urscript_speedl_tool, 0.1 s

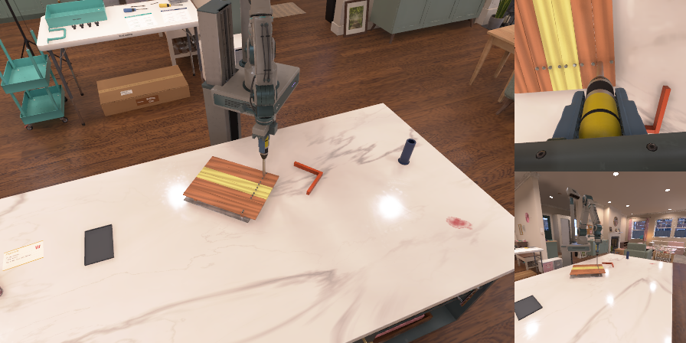R 15 846 986, -1 100 0, 40 0 92, 32. Base. Camera 1047, -1 70 71, 100 1 0

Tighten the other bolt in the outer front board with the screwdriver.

speedl(in_tool([-0.001, -0.001, 0.019, 0.00, 0.00, 0.00]), a=5)
rq_move(205)
set_base([0.000, 0.000, 0.00])
